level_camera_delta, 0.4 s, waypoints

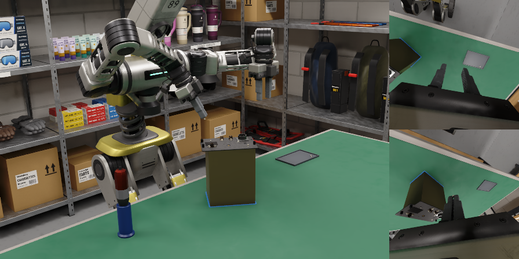R 13 419 1520, 47 88 -2, 27 -13 95, 2. L 234 388 1626, 0 100 0, 75 0 66, 37. Base. Camera 1420, -1 30 95, 100 4 0

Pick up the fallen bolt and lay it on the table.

R618589559487482480498 L500500500500500500500
